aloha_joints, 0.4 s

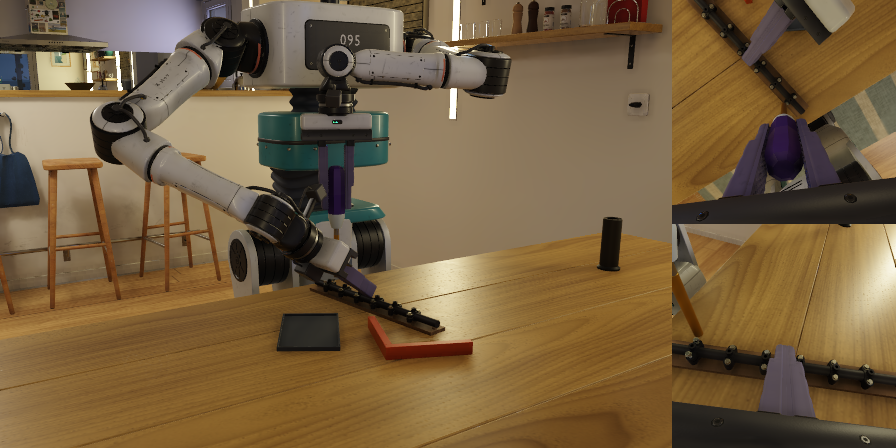R joints 41 52 -74 91 -61 52 -92, 371 -104 38, -13 79 -60, 99 17 0, 0. L joints 80 -7 -89 104 -99 94 86, 262 -102 178, 0 0 -100, -42 -91 0, 31. Torso joints 407. Base. Camera 1261 -707 379, -84 51 -20, 52 86 0
[1.394, -0.122, -1.561, 1.821, -1.733, 1.646, 1.498, 0.25, 0.711, 0.907, -1.293, 1.586, -1.062, 0.905, -1.598, 0.00, 0.407, 0.000, 0.000, 0.000]

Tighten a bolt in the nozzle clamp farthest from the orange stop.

[1.391, -0.138, -1.565, 1.802, -1.737, 1.642, 1.495, 0.00, 0.711, 0.902, -1.303, 1.581, -1.078, 0.900, -1.590, 0.00, 0.406, 0.000, 0.000, 0.000]
